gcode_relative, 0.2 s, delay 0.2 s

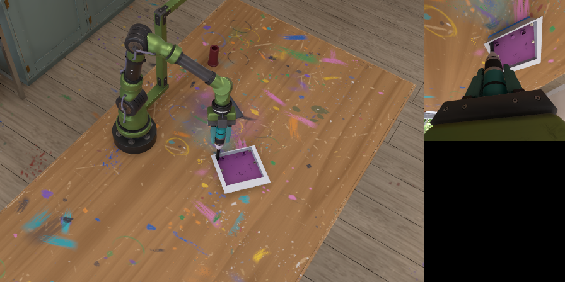R 330 82 168, 17 -20 -96, 79 62 1, 41. Camera 841 -889 1657, -29 51 -81, 83 56 6

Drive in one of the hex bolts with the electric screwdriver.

G91 G1 X-0.2 Y0.7 Z0.0 A-0.3 B0.0 C-4.8 S31.2
